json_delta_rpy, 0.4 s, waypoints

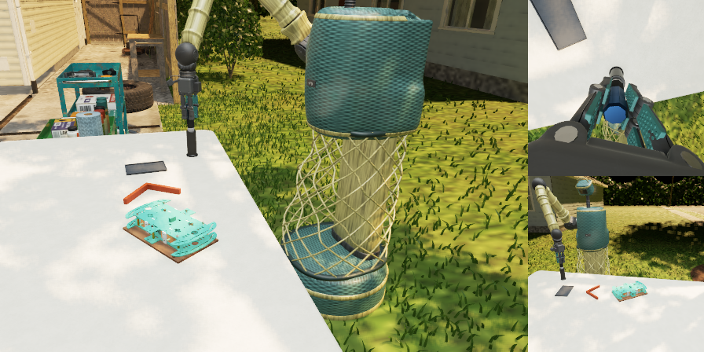R 661 -163 178, -1 0 -100, -65 -76 0, 26. Base. Camera 1074 1387 599, -40 -82 -40, -90 43 3

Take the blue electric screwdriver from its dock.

{"arm": {"position": {"x": 1.3, "y": -0.6, "z": 51.6}, "rotation": {"roll": 0.0, "pitch": -0.1, "yaw": 0.0}, "grip": 0.00}}
